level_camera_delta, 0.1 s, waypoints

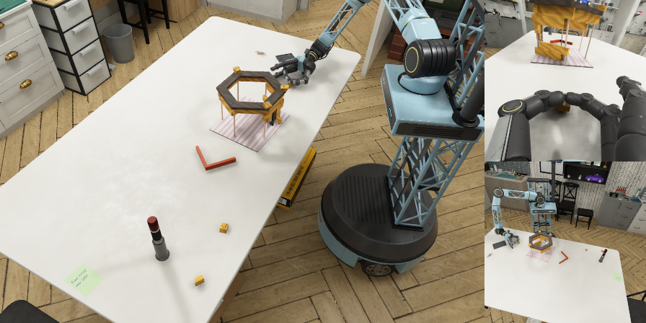R 239 1120 1588, -62 23 -75, -78 -8 63, 0, tips 0 -13 158, 30 100 174, 0 9 160, -30 100 174. Base. Camera 1154, 0 73 68, 100 0 0

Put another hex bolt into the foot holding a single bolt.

R500500500501499500503t500498500i500501500m500502500r500500499 B500500500
